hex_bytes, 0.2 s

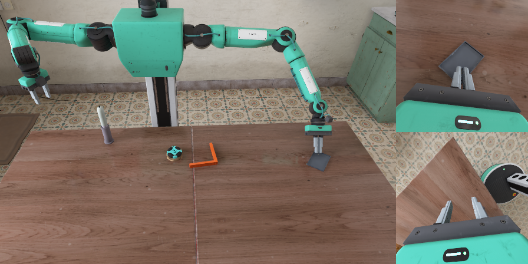R -705 722 1076, 0 100 1, 43 0 90, 48. L 570 959 974, -2 73 -69, -100 1 4, 6. Base. Camera 989, 0 65 76, 100 0 0

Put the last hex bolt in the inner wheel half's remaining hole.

8008008008008008008F786788A792876774920FFE800800800
